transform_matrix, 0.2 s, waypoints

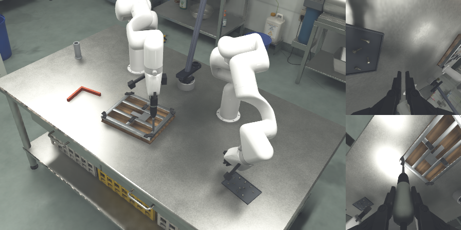R 463 156 1025, 0 0 -100, -67 -75 0, 31. L 401 537 841, -20 -56 -80, 24 -82 52, 8. Camera 1370 960 1989, -60 -46 -66, -63 78 3
right matrix: 0.745 -0.667 -0.001 0.463 -0.667 -0.745 -0.002 0.156 0.001 0.002 -1.000 1.025; gripper: 0.031
left matrix: 0.950 0.237 -0.201 0.401 0.087 -0.823 -0.561 0.537 -0.299 0.516 -0.803 0.841; gripper: 0.008

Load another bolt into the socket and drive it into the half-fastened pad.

right matrix: 0.745 -0.667 -0.001 0.463 -0.667 -0.745 -0.002 0.156 0.001 0.002 -1.000 1.026; gripper: 0.000
left matrix: 0.849 0.482 -0.216 0.401 0.329 -0.802 -0.498 0.576 -0.413 0.352 -0.840 0.835; gripper: 0.009
